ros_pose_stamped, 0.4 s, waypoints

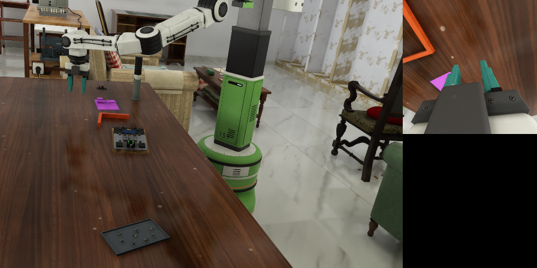R 757 -381 107, 0 0 -100, 61 -79 1, 44. Base. Camera 1886 990 629, -79 -49 -36, -56 82 13
pose: {position: {x: 0.7567, y: -0.3813, z: 0.1066}, orientation: {x: 0.947, y: 0.323, z: 0.001, w: 0.003}}
gripper: {position: 0.0445}
base: {forward: 0.0000, left: 0.0000, turn_left: 0.000}

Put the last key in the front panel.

pose: {position: {x: 0.6849, y: -0.4395, z: 0.1751}, orientation: {x: 0.995, y: 0.095, z: -0.001, w: 0.002}}
gripper: {position: 0.0444}
